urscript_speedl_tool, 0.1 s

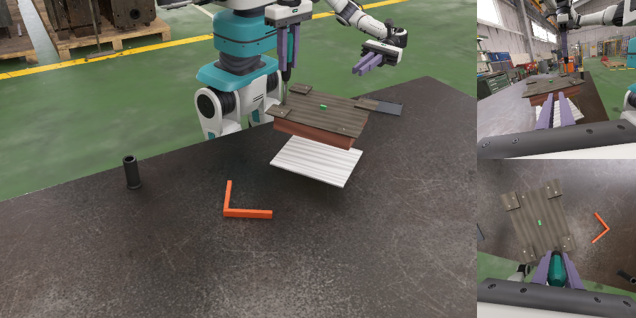R 137 486 1110, 4 100 -6, -81 0 -59, 27. L 392 579 1276, -69 14 -71, -72 0 69, 13. Base. Camera 802, 0 59 81, 100 0 0

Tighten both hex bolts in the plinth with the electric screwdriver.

speedl(in_tool([-0.010, -0.002, -0.001, -0.10, 0.02, 1.24]), a=5) # right
rq_move(255) # right
speedl(in_tool([0.000, 0.000, 0.000, 0.00, 0.00, 0.00]), a=5) # left
rq_move(230) # left
set_base([0.000, 0.000, 0.00])
